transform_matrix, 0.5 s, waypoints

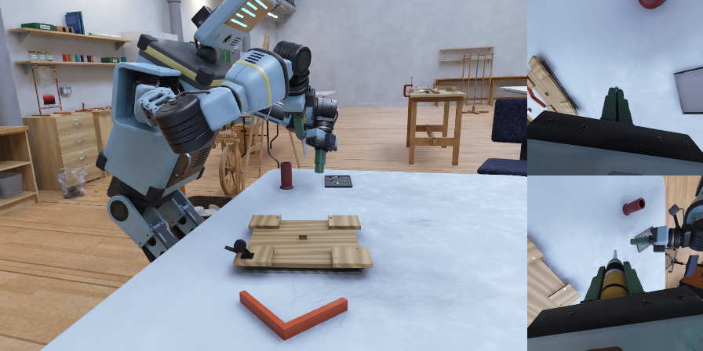R 468 -157 249, -2 54 -84, 1 84 54, 30. L 484 34 86, -1 -46 -89, 49 77 -40, 2. Base. Camera 694 -1209 385, -30 92 -24, 95 30 -4
right matrix: -1.000 0.010 -0.017 0.468 -0.001 0.844 0.537 -0.157 0.020 0.537 -0.844 0.249; gripper: 0.030
left matrix: -0.870 0.494 -0.013 0.484 0.444 0.771 -0.457 0.034 -0.215 -0.403 -0.889 0.086; gripper: 0.002
base: 0.000 0.000 0.000

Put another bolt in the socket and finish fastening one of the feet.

right matrix: -1.000 0.009 -0.017 0.468 -0.001 0.844 0.537 -0.157 0.020 0.537 -0.844 0.249; gripper: 0.000
left matrix: -0.923 -0.384 -0.016 0.478 -0.297 0.740 -0.603 -0.006 0.243 -0.552 -0.798 0.100; gripper: 0.000
